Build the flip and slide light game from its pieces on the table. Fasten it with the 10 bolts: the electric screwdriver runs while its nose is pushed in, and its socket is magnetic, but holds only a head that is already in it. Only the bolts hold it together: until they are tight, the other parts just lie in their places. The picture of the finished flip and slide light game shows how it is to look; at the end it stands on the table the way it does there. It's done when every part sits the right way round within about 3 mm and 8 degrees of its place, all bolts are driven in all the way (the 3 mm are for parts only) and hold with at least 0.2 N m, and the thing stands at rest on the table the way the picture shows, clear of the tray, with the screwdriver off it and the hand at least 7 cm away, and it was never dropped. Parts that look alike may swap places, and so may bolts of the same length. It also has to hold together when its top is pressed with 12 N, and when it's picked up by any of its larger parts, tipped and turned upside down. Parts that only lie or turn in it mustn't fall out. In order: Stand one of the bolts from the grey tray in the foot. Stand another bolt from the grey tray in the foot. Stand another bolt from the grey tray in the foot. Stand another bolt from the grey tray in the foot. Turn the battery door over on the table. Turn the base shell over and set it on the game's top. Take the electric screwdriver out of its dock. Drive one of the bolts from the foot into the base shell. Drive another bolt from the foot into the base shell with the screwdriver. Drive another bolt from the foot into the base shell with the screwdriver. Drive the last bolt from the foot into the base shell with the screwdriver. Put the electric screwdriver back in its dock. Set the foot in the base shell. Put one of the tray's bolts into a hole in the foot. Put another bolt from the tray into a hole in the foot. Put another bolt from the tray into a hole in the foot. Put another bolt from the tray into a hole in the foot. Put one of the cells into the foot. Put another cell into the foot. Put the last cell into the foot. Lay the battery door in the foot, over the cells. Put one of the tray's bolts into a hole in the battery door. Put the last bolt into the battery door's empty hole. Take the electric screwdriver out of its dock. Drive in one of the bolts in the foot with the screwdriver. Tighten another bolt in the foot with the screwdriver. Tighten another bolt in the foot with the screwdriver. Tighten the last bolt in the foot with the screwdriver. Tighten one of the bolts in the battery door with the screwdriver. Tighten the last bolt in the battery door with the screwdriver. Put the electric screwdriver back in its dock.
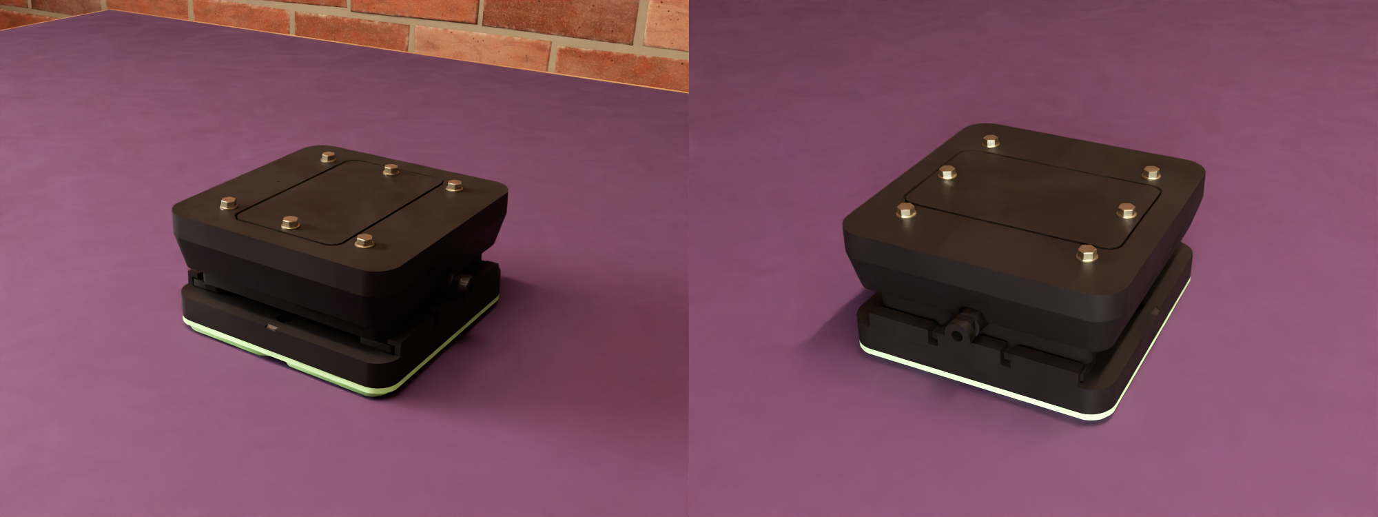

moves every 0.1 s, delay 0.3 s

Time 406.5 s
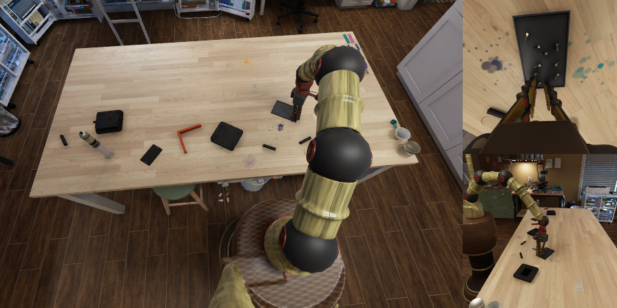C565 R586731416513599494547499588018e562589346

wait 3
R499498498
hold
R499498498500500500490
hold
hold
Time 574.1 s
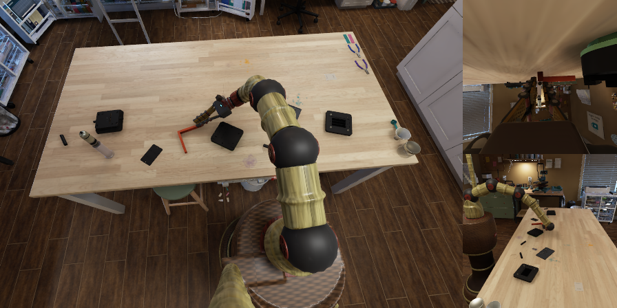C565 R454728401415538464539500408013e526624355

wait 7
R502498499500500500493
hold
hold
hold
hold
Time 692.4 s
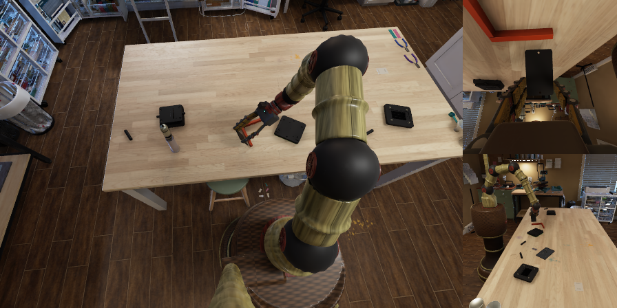C565 R508706372430565470539500408061e553575336

R482500489510500479500
R482501488509500478500
R482501489509500478500
R482502490509499479500
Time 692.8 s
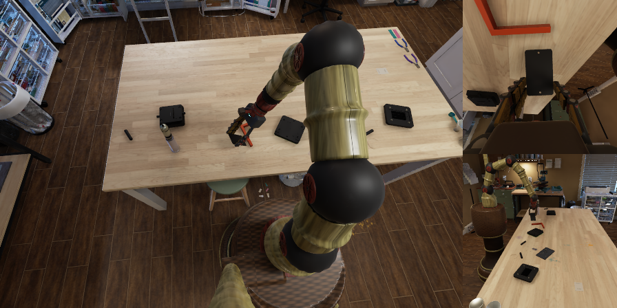C565 R500707367453586480539501408061e540561325

R483504491509499480500
R484508490509500480500
R485512490509500480500
R484515490509500481500
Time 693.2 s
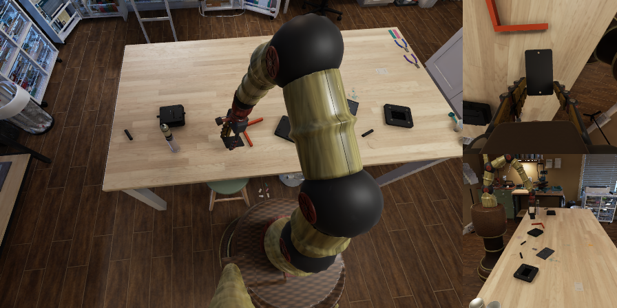C565 R493709364482598492540500408061e526553315

R486521492508500482500
R489530493507500485500
R494530495505500490500
R499520497
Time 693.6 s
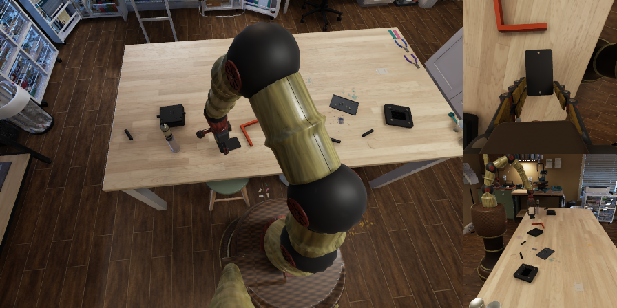C565 R486716360512599506540501408061e506555312

R502507499501500499500
R504502499
R503502499
R501502500
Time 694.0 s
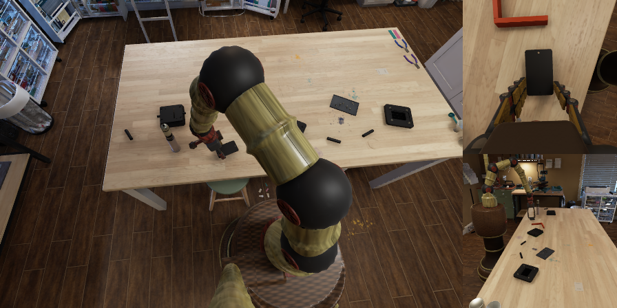C565 R484725359521597511540501408061e499563313

hold
hold
R501498499
hold
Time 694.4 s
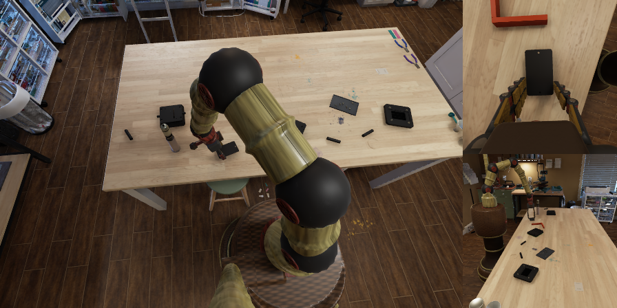C565 R484726359521597510540501408061e498564314

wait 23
R501500499
R501501499
R501503499
R500502499
R500502499
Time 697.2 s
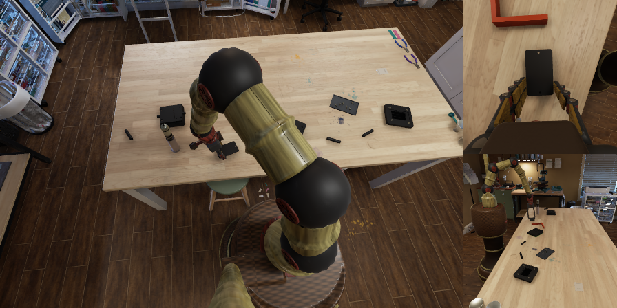C565 R484727359522597510540501408061e498565314

R501501499
R501501499
R501501499
R501501499
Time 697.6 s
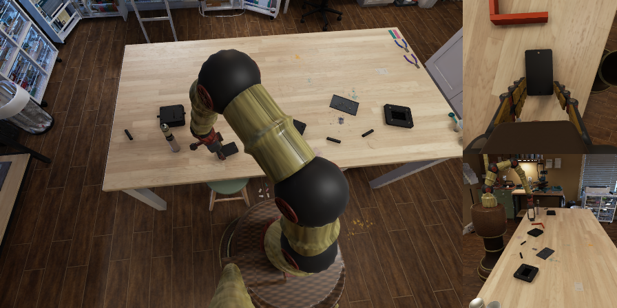C565 R484728359522597511540501408061e498566314

R501502499
R501502499
hold
R502501499
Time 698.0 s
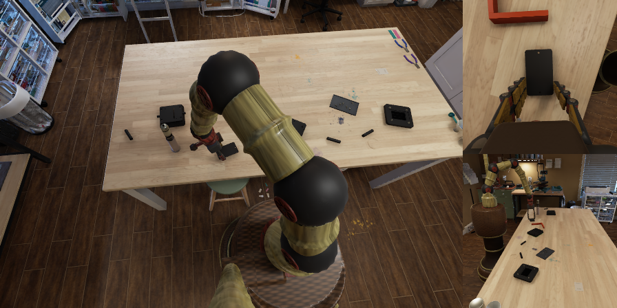C565 R484729359521597511540501408061e497567315

R501501499
R501498499
R501498499
hold
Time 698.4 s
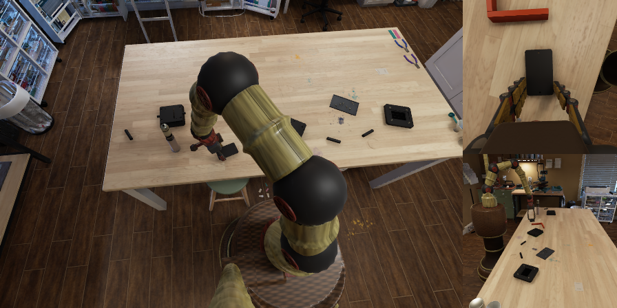C565 R484730359521597511540501408061e497568315

hold
hold
hold
hold
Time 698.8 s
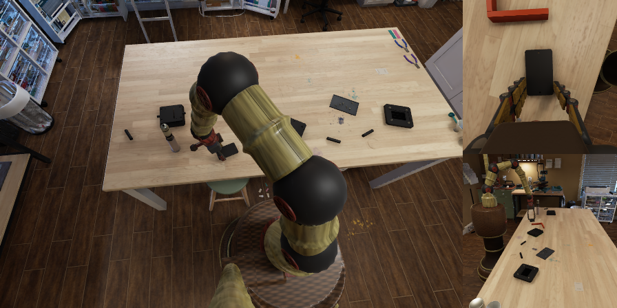C565 R484730359521597511540501408061e497567315

hold
R501498499500500500515
R501498499500500500511
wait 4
R501499499
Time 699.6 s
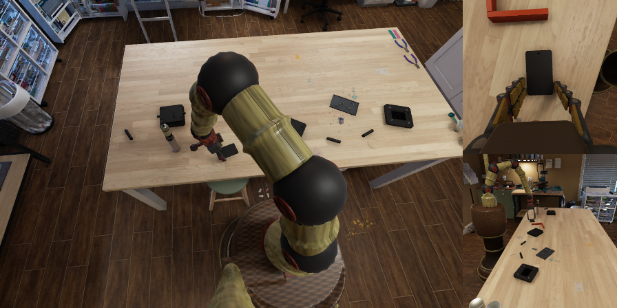C565 R484730359522597510540501408072e497567315

hold
hold
R501498499
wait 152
R501496499
R501491499
R501482500500498500500
R500472503500493500500
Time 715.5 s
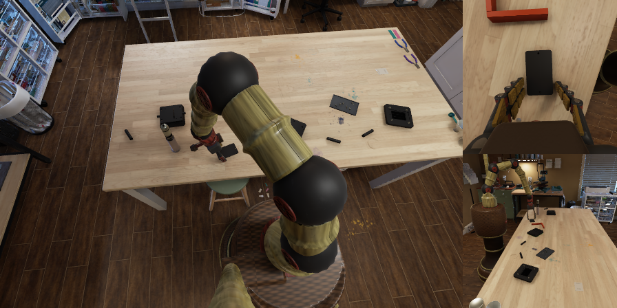C565 R484730359522597510540501408072e497567315

R496469508500483501540
R493475514499472501540
R491485519498465501540
R490491521498462501540
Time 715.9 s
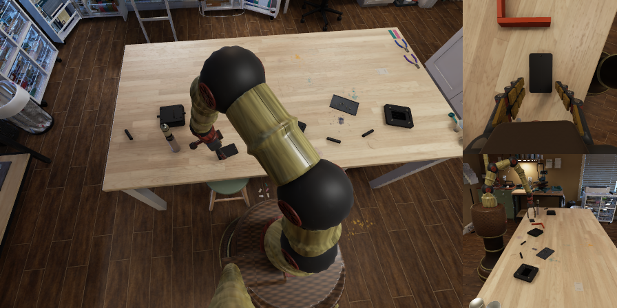C565 R483721360520597513550501413072e500560311

R489493521498462501540
R490493520499462501540
R492494519498462501537
R492495519498461501500
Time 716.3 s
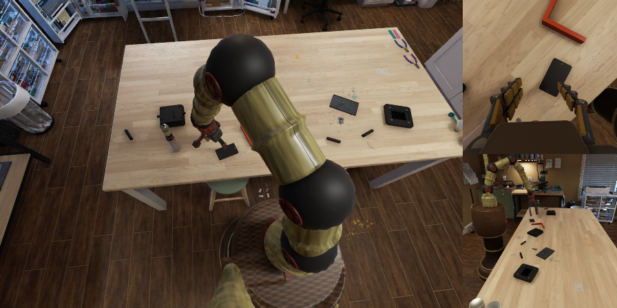C565 R479716368510598518587500450092e502557313

R491496520498462501500
R491498519499462500500
R490498520499463500500
R490498519498462499500
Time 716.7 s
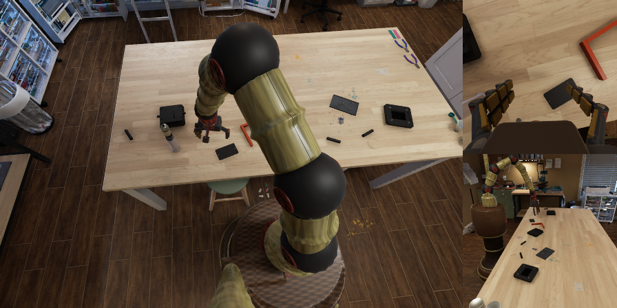C565 R475715375501599517600500496122e504556317

R490498520498462499500
R491498519499462499500
R491498519499462500500
R490496519499461499500
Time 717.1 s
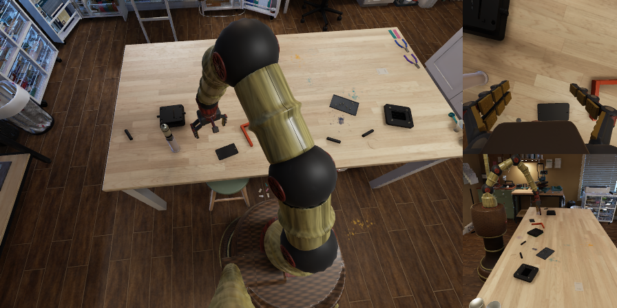C565 R470715384493599511585500553129e505560324

R490497520499461499500
R490498520500462498500
R491499520500462499500
R491498519500462499500
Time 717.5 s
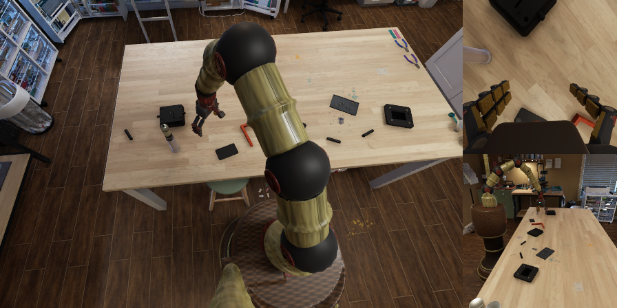C565 R466715393490599504544501590129e505565329

R492498519501462498500
R491498519501462498500
R491497520501462499500
R491498520502463499500
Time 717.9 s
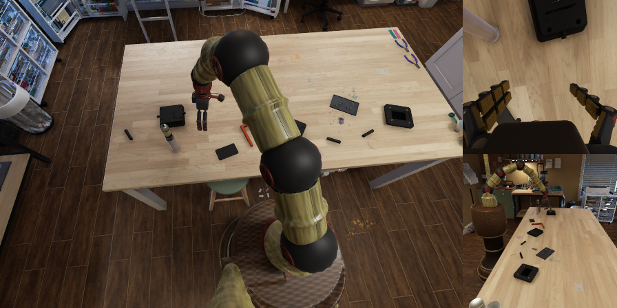C565 R463715401492600498491501600129e502572334

R492499519502463499500
R492499518502462499500
R492499518502462499500
R492498519503462499500
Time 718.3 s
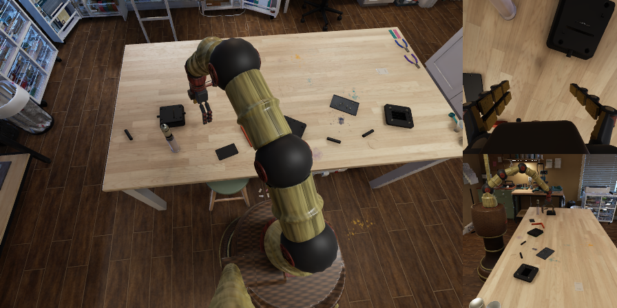C565 R459715409496600496440501580129e500580338

R492498519503462500500
R491498519503462500500
R491498518502465500500
R492498516502468500500
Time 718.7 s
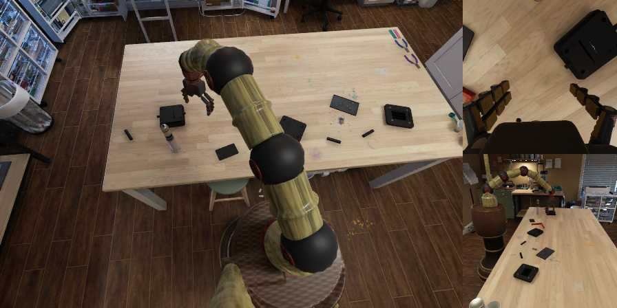C565 R456715417499600496410501543129e497585340

R495499513502474500500
R496497509502483501500
R499498504501491501500
R500497501
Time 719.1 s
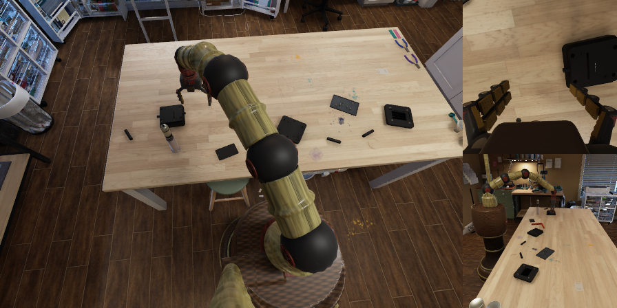C565 R452715425501600499400501491129e495593343

R501498499500499500500
hold
hold
hold
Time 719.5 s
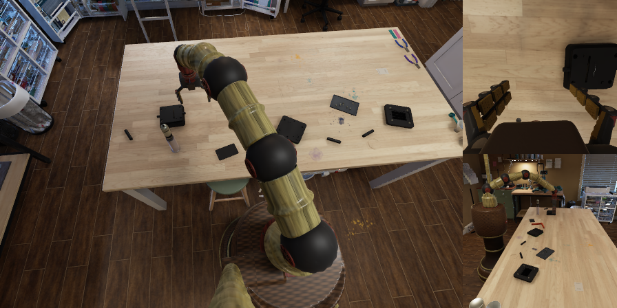C565 R451715427500600499402500483129e495595344

hold
B500502500
B500510500
B500523500
B499536500
B499547500
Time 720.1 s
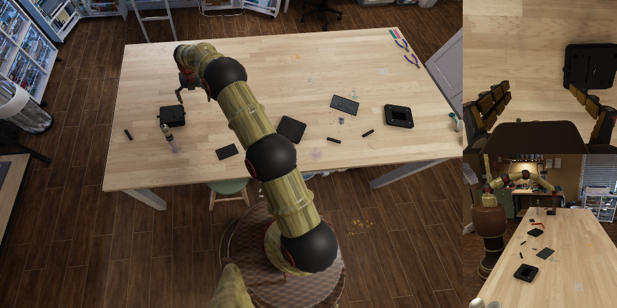C565 R451715426500600499402500483129e494595344

B499553500
B499553500
B499548500
B499539501
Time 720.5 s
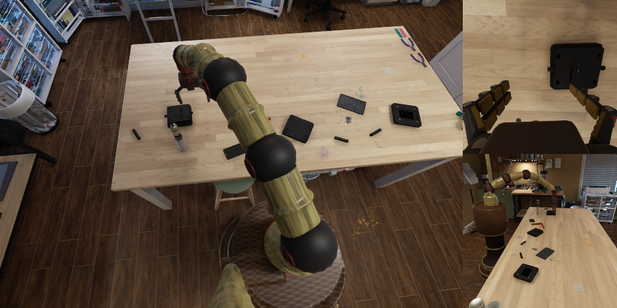C565 R450715426500600499402500483129e491595343

B500526501
hold
hold
hold
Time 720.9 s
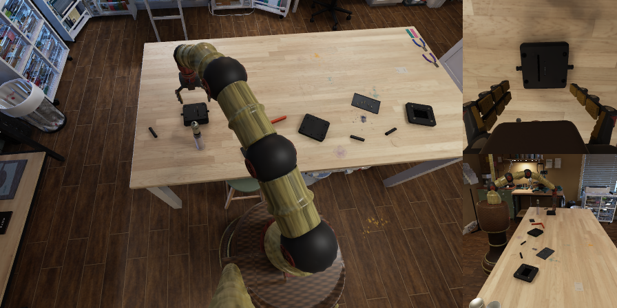C565 R452715427501600499402501483129e496594344

hold
hold
hold
hold
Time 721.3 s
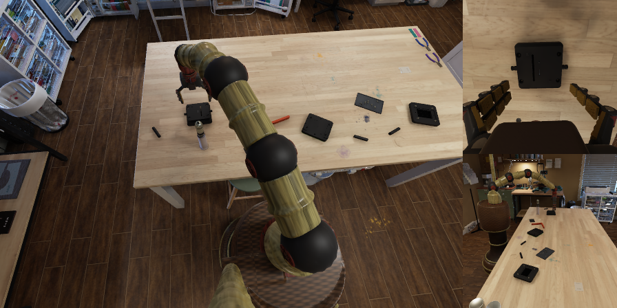C565 R451714427500600499401500483129e494594344

hold
hold
hold
hold
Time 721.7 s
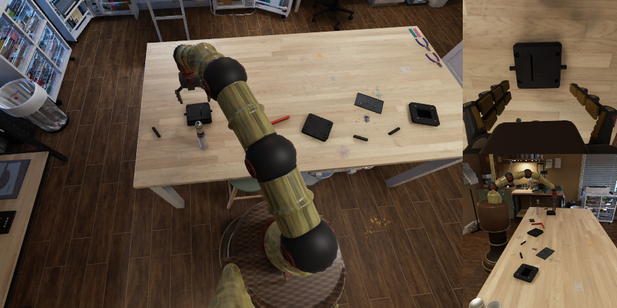C565 R451715426501600499402500483129e495595344

hold
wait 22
R502502499
R503507499
R503509499
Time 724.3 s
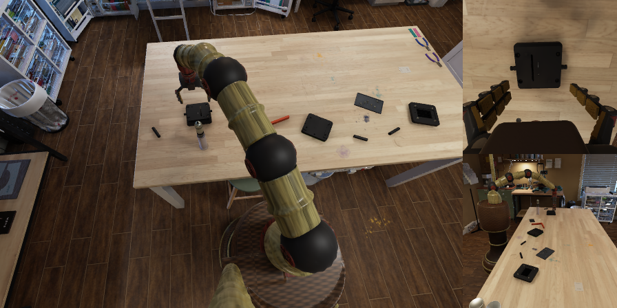C565 R451715427500600499402500483129e495595344

R502505499
R501502499
R501501499
R501501499
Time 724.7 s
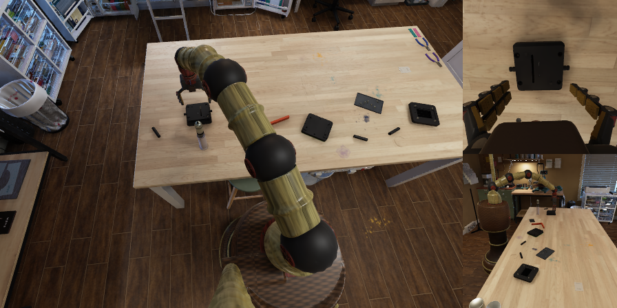C565 R451718426501600499402500483129e495597344

R501500499
hold
R501499499
hold
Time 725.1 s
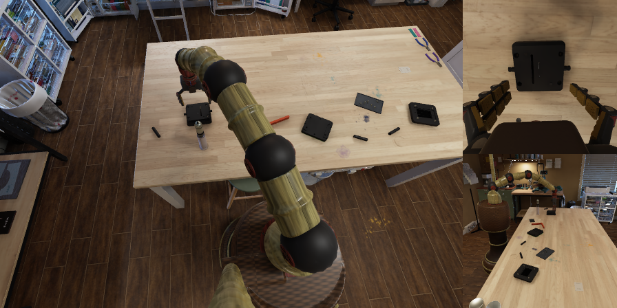C565 R451719427500600499402500483129e495598345

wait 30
R502500498
R502504498501501501500
R502507498
R501505499
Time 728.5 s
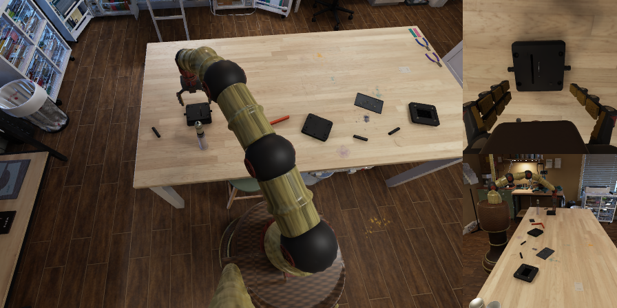C565 R451720427500600499402500483129e495598345

R501503499500501500500
R501502499
R501502498
R501501499501500501500
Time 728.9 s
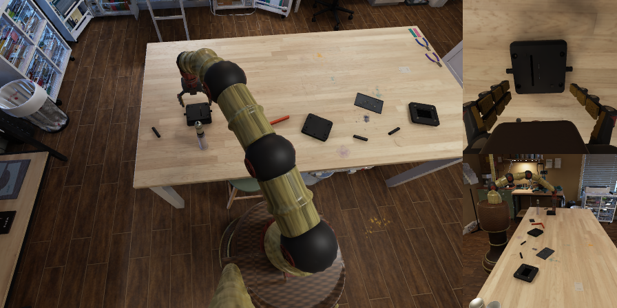C565 R452723427500600500401500484129e494599345

hold
hold
hold
hold
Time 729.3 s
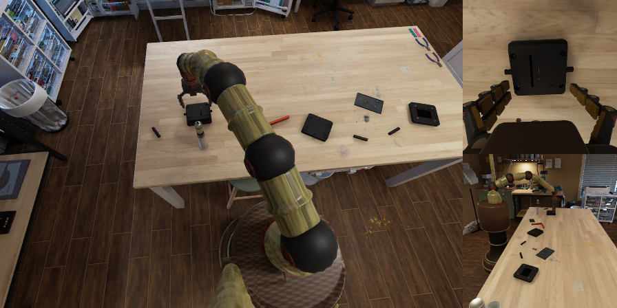C565 R452724426499600500401499484129e495599345

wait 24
R501497498
R501497498499501500500
R501499498
R501502499500500500500
R501503499
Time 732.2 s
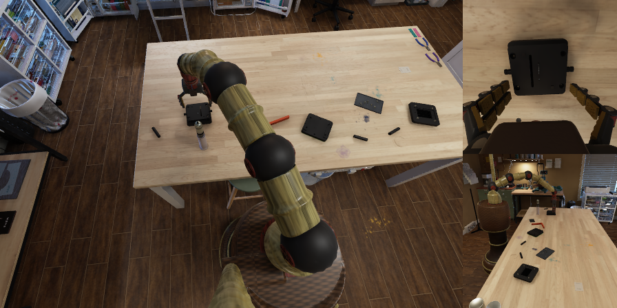C565 R452724426499600500401499484129e495599345

R501502499
R501502499
R501501499
R501500499
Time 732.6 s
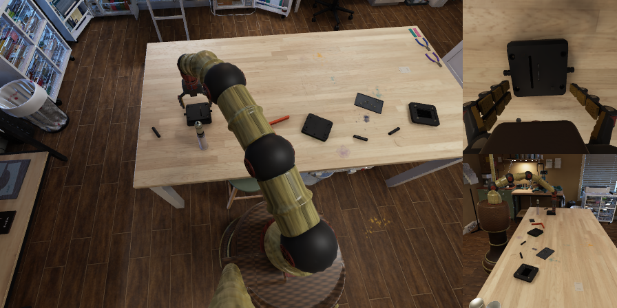C565 R452725426499600500401499485129e494601345

R501498499500500501477
hold
hold
hold
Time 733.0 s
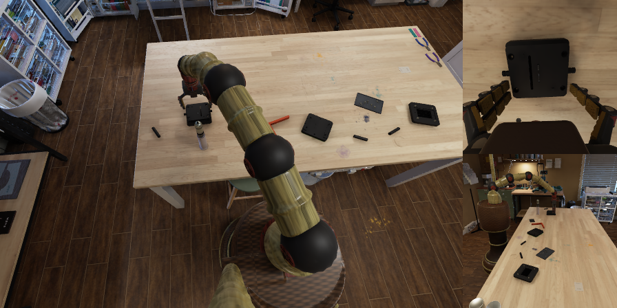C565 R451727426499600500401499485129e494601346

hold
hold
hold
hold
